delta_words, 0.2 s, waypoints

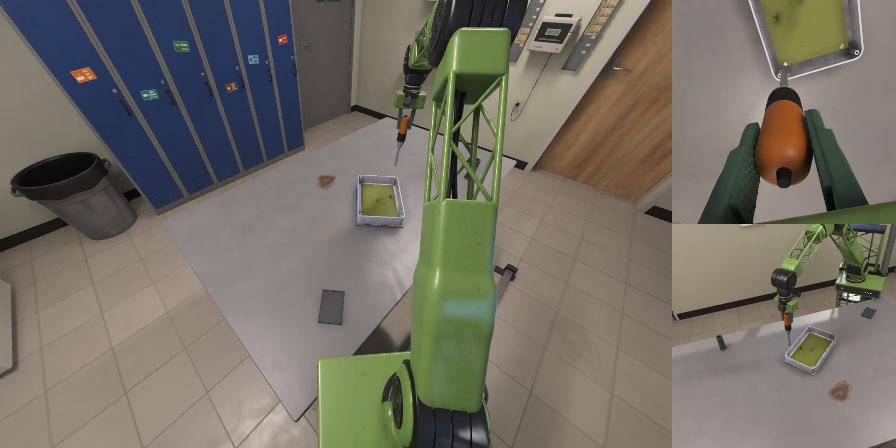R 289 422 978, 0 100 0, -99 0 11, 36. Base. Head -4 46. Camera 745, 0 72 70, 100 0 0

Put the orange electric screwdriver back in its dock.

R right 2 away 1 tipaway 0 close 36 B516482479
